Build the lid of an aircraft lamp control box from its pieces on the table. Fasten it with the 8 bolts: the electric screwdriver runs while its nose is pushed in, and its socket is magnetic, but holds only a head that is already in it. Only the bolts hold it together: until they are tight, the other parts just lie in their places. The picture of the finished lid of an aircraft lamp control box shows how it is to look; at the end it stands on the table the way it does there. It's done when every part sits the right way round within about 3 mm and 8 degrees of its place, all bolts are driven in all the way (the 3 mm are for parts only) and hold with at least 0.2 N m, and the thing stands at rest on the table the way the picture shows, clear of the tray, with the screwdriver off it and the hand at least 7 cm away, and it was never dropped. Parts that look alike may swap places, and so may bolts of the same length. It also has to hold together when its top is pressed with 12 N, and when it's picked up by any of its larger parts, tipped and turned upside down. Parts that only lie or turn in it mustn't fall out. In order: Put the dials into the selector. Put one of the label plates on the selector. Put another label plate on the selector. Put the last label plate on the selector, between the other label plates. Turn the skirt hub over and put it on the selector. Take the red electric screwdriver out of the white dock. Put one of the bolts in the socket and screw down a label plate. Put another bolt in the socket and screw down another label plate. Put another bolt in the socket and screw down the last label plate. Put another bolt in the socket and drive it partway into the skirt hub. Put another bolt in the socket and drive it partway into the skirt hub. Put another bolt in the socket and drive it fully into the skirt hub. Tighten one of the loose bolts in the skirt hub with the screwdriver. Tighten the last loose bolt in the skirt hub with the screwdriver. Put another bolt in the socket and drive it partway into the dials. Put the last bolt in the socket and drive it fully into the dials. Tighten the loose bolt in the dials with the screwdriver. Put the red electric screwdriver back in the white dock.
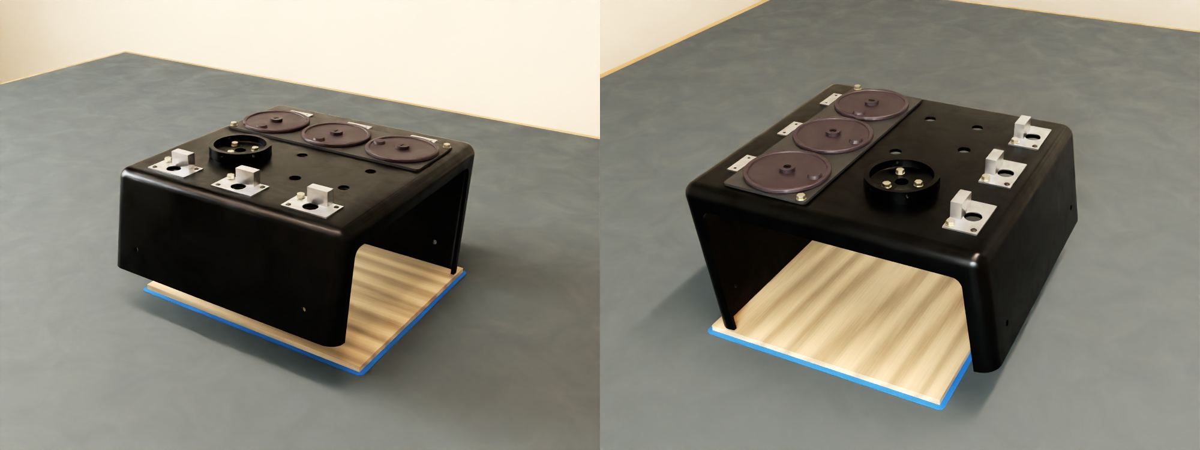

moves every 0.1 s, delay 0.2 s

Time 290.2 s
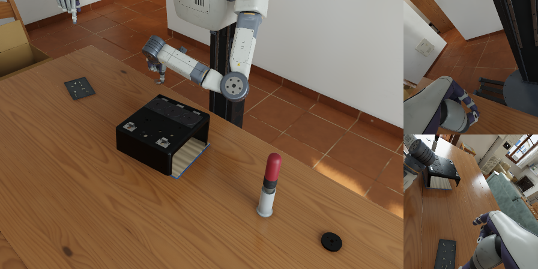C541 R377634579501600500513500401072t515488623i515606623m506543574r490540566l479539559e390606678 L457694560500600503511503401000t516463624i518452624m507455563r490457556l478458551e527665500

Rt500506502i500492502
R503499497500499498500t500514501i500481502 L499497498499502502500
R507499493499496496500t500513501 L499493496498505504500
R514498485497492493500t500510500i500488500 L498487492497510507500
R520498478496488490500t500510500i500489500 L497481488497515509500
R527497471494484486500t500512500i500488500 L496475483496520512500
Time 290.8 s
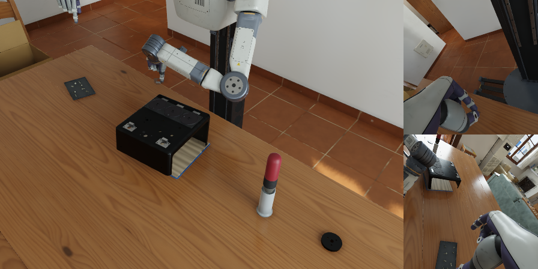C541 R379634577503600500515499401051t515500625i515589626m506543574r490540566l479539559e389609677 L457693559498600501507501400000t516463624i518452624m507455563r490457556l478458551e527664500

R531497466493481484500t500511500i500488500 L495473480495523514500
R533497464493480483500t500510500i500488500 L495471479494524516500
R534497463493480483500t500509500i500489500 L495471479494525516500
R534496464493481483500t500509500i500495500 L495471479495525515500
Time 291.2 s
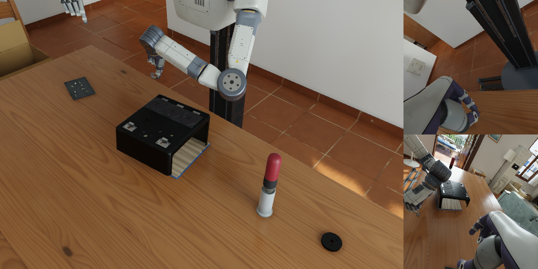C541 R390632566522597495534487407032t515512625i515576625m506543574r490540566l479539559e384622662 L455683553481598498482495402000t516463624i518452624m507455563r490457556l478458551e523658494

R533496464493481484500t500510500i500495500 L495471479495525514500
R533497464493481484500t500502499i500496499 L494471479495525514500
R534497463493481483500t501509498i502487497m500500499r500500498l500500499 L494470479495525514500t502491498
R534498464493481483500t502519494i503479493m500500497r500500497l501500497 L494471479495525513500
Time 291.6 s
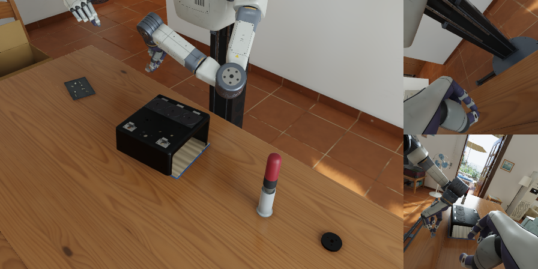C541 R404631552545589495553468422017t515523625i515567626m506543574r490540566l479539559e382635641 L451671545460592502452480415000t516463624i518452624m507455563r490457556l478458551e521649488

R533498464493481483500t502526492i504476490e514515444 L494471478495526514500
R530498466494482485500t502519493i503485493m500500497r500500497l501501497 L494472478495526513500e500475486
R527498470495484487500t499491504i497516505m500500503r500500502l500500502 L494470478495526513500e501469483
R520498478496489490500i496516505r500500502l500500502 L493470478496526513500e502465483
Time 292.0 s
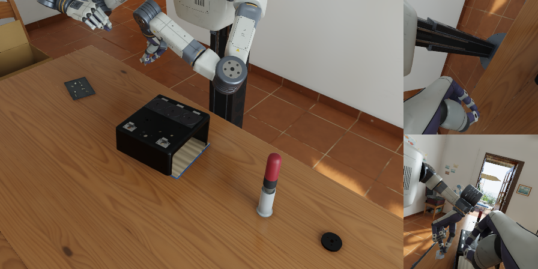C541 R419629537566575502562447442000t516538621i518548621m506543571r490540563l479539557e387643617 L448658536445582513430463439000t517463624i518452624m507455563r490457556l478458551e520641482

R513499486497493493500t499491503i497514504l500499502 L492470478496526513500e503465485
R506499494i498505501r500500502l500500502 L492473481496523512500
L494477484496520510500
L496483488497515507500
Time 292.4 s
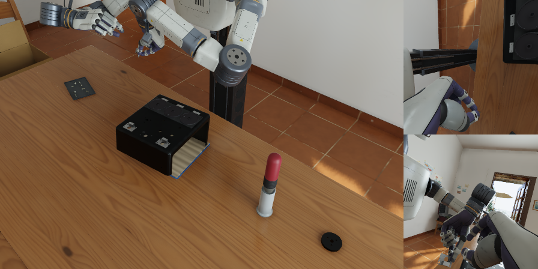C541 R428628527575565511562435457008t515531624i516563625m506543574r490540565l479539558e392645602 L445646528438573530422446469000t517463624i518452624m507455563r490457556l478458551e521628476

L497489491498510505500
L498495496499505502500
hold
hold
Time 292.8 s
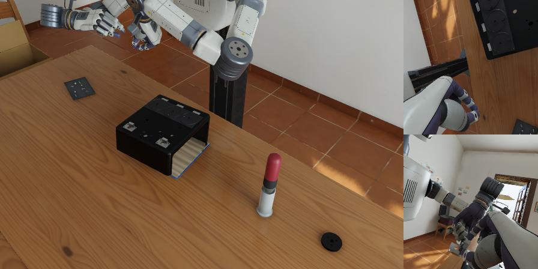C541 R429628527576565511562434457009t515530624i515564626m507543574r490540566l479539560e393645601 L443638523439567541424436489000t517463624i518452624m507455563r490457556l478458551e520623474

L500500500
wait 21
Lt503491497
hold
hold
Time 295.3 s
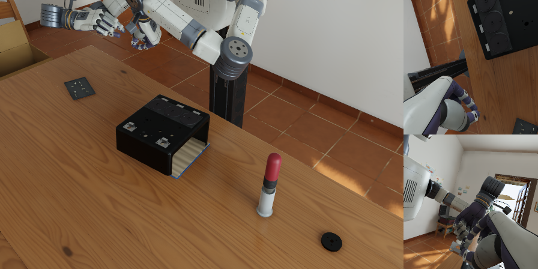C541 R429628527576565511562434457009t515530624i515564626m507543574r490540566l479539560e393645601 L443637523439567542424436491000t517463624i518452624m507455563r490457556l478458551e520623474

hold
Lt502492497
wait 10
R502502501499500500500
R504504501498501501500
